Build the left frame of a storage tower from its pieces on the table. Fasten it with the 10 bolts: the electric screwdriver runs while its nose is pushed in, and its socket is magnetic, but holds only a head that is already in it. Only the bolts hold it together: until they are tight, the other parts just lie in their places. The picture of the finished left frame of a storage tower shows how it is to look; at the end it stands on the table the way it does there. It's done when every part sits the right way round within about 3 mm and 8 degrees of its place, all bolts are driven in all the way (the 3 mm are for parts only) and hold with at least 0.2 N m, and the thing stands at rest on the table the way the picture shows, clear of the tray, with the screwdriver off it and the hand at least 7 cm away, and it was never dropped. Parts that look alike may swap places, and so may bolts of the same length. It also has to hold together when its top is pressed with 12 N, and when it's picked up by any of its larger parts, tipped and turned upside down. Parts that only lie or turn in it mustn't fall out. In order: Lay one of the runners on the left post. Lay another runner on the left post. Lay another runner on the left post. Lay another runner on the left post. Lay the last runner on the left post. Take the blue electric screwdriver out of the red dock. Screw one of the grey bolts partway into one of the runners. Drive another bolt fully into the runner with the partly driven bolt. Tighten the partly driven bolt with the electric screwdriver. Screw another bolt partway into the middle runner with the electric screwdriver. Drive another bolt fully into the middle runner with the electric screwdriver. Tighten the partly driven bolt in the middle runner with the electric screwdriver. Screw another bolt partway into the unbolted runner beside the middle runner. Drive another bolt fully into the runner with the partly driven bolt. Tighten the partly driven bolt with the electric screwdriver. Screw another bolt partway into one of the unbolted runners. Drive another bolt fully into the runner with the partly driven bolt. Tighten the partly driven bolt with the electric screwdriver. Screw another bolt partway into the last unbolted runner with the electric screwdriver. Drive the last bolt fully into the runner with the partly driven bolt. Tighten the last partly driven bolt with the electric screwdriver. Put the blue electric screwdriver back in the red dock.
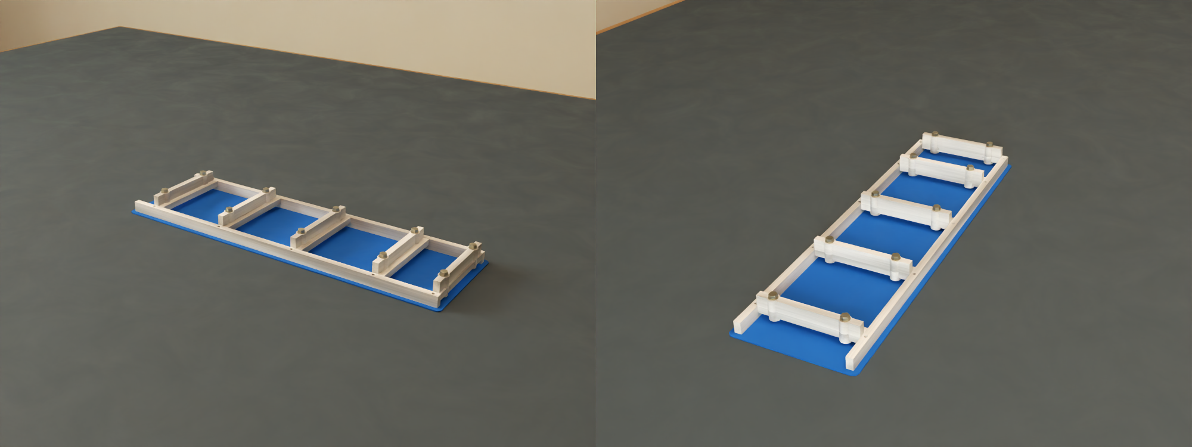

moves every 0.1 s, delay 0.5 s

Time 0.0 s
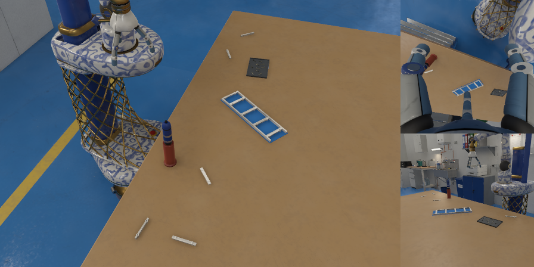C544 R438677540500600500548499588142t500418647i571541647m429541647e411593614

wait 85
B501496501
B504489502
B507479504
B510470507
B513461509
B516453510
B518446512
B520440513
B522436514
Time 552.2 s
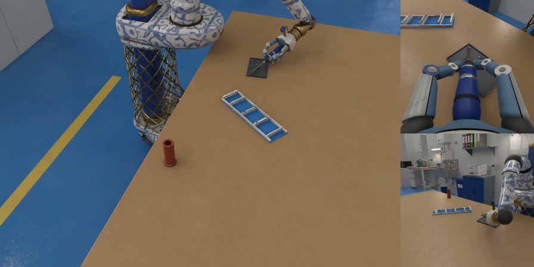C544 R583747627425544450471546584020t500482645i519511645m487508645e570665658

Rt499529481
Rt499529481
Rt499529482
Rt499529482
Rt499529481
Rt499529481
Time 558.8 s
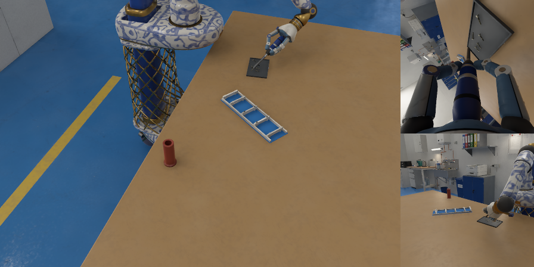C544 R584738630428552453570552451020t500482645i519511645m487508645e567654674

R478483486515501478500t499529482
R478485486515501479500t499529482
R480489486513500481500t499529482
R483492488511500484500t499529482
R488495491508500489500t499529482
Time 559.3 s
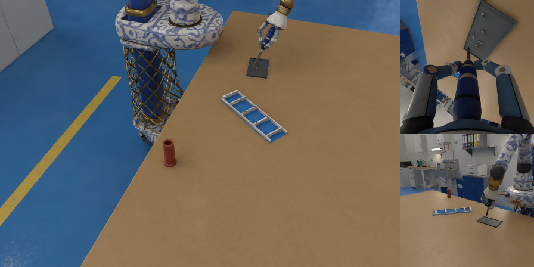C544 R574726624460588473588529462020t500482645i518511645m487508645e548618666

R493497495505500493500t499529482
Rt499529482
R499499500t499529482
Rt499529482
Rt499529482
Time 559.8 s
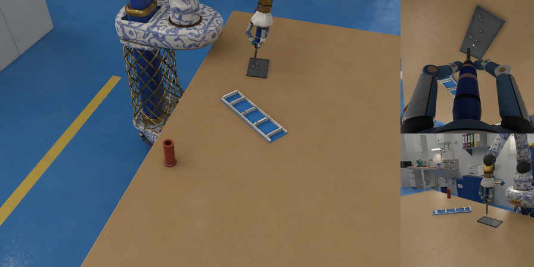C544 R565721619493600494594504465020t500482645i518511645m487508645e524601654

Rt499529482
Rt499529482
Rt499529482
Rt499529482
Rt499529482
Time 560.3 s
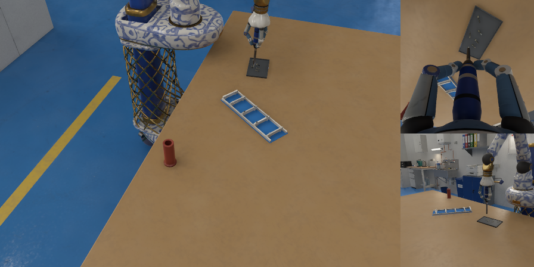C544 R564721618497600497594501465020t500482645i518511645m487508645e520599652

Rt499529482
Rt499529482
Rt499529482
Rt499529482
Rt499529482
Rt499529482
Rt499529482
Rt499529482
Rt499529482
Rt499529482i467477474
Rt499529482
Rt499529482
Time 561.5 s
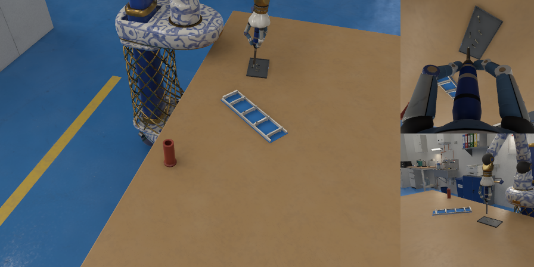C544 R564721618497600497594502465020t500482645i518511645m487508645e520599652

Rt499529482
Rt499529482
Rt499529482
Rt499529482
Rt499529482
Rt499529482
Rt499529482
Rt499529482
Rt499529482
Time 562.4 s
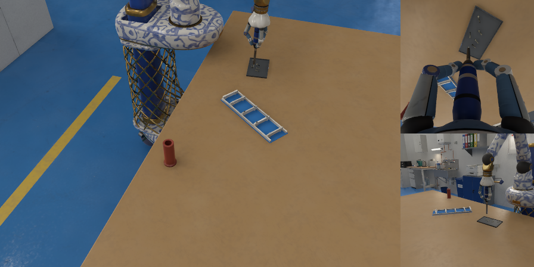C544 R564721618497600497594502465020t500482645i519511645m487508645e520599652

R498497496t499529482
R496495491t499529482
R493494481t499529482
R490493472t499529482
R486493463t499529482
R483495457t499529482
R482498455500499500500t499529482
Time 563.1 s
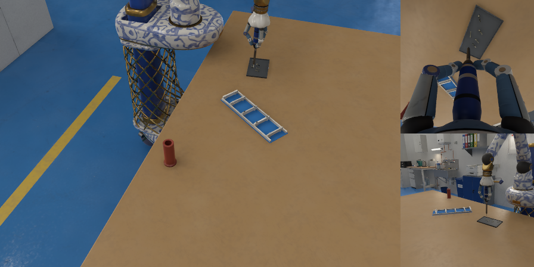C544 R563720617497600497594502465020t500482645i519511645m487508645e520599652

R482499454t499529482
R482499453t499529482
R483499453500500500500t499529482
R483499454500499499500t499529482
R482499456t499529482
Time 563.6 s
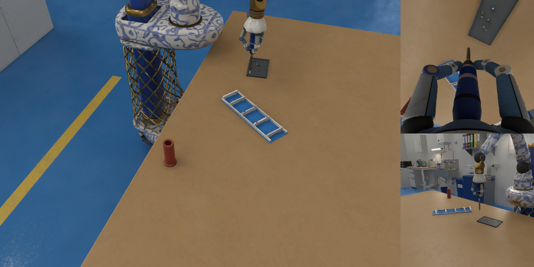C544 R556717600497600497594502465020t500482645i519511645m487508645e517600646

R484501464t499529482
R489504473t499529482
R494505483t499529482
R497505490t499529482
R499504495t499529482
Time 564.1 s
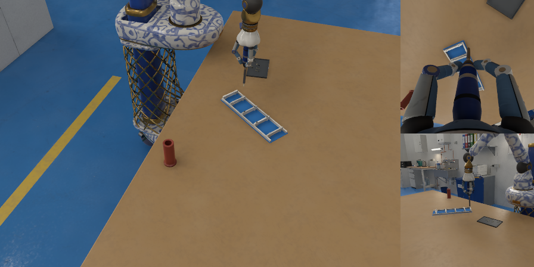C544 R548718578498600498594501467020t500482645i519511645m487508645e517604634

R500503497t499529482
Rt499529482
Rt499529482
Rt499529482
Rt499529482
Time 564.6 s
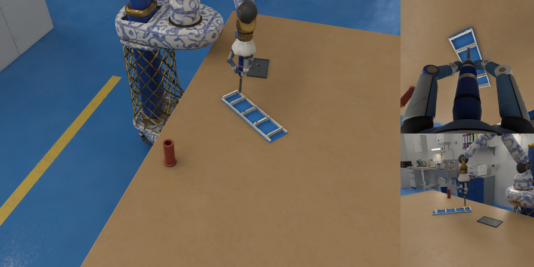C544 R542720565498600498594501467020t500482645i519511645m487508645e517609626

Rt499529482
Rt499529482
Rt499529482
Rt499529482
Rt499529482
Rt499529482
Rt499529482
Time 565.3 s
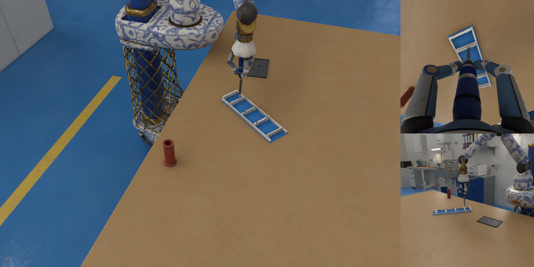C544 R542721565498600497594501467020t500482645i519511645m487508645e517609625

Rt499529482
Rt499529482
Rt499529482
Rt499529482
Rt499529482
Rt499529482
Rt499529482
Rt499529482
Rt499529482
Rt499529482
Rt499529482
Rt499529482 B502502500
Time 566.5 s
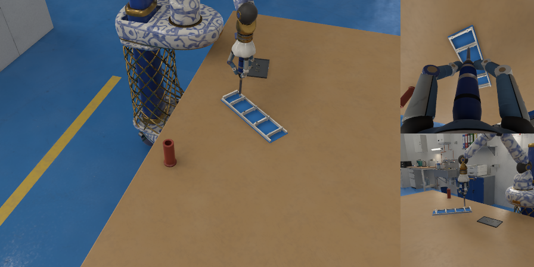C544 R542721565498600497594501467020t500482645i519511645m487508645e517609625

Rt499529482 B504504500
Rt499529482 B506506500
Rt499529482 B506506500
Rt499529482 B505505500
Rt499529482
Rt499529482
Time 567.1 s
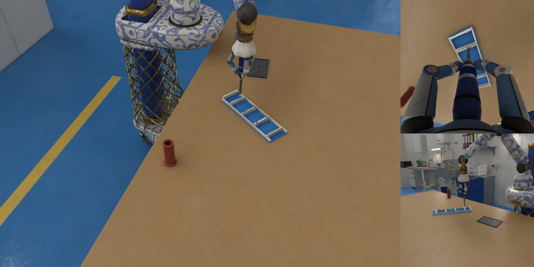C544 R542721565498600497594501467020t500482645i519511645m487508645e517609626

Rt499529482
Rt499529482
Rt499529482
Rt499529482
Rt499529482
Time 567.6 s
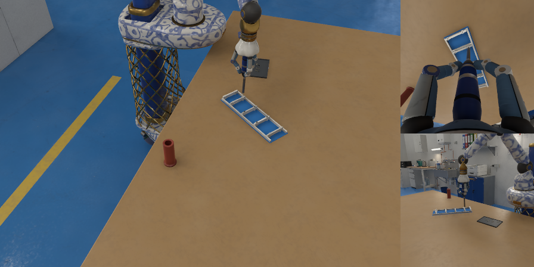C544 R545721566498600497594501467020t500482645i519511645m487508645e520609627

Rt499529482
Rt499529482
Rt499529482
Rt499529482
Rt499529482
Rt499529482
Rt499529482
Rt499529482
Rt499529482
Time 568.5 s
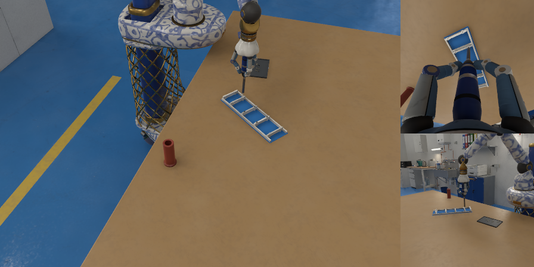C544 R545721566498600497594501467020t500482645i519511645m487508645e520609627

Rt499529482
Rt499529482
Rt499529482
R500500500t499529482
R500502500t499529482
R500505500t499529482e500506500
R500506500t499529482
R500504500t499529482
Rt499529482
Rt499529482
Rt499529482
